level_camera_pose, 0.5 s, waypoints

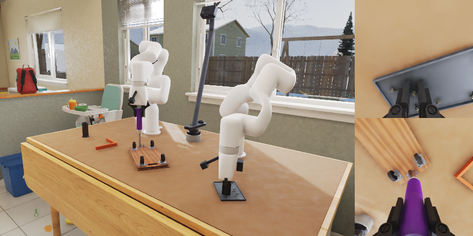R -211 277 1389, 1 100 0, -97 1 25, 31. L 202 472 898, 0 100 0, 29 0 96, 12. Camera 500, 0 21 98, 100 -2 0
R447569597501600500403501525031 L550618474500600500529500596012

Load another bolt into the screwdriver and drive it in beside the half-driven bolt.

R447569597500600500403500525000 L551619475500600500531500595006
